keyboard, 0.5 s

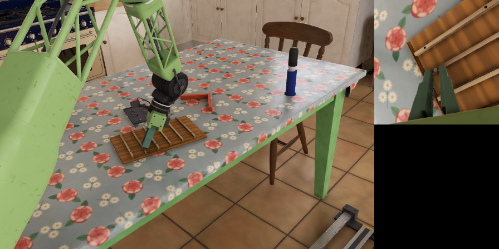R -190 613 932, -44 87 -21, -15 16 98, 12. Base. Camera 633, -4 50 87, 100 7 0

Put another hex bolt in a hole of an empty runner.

> a5 r24 w24 i2 q2 l9
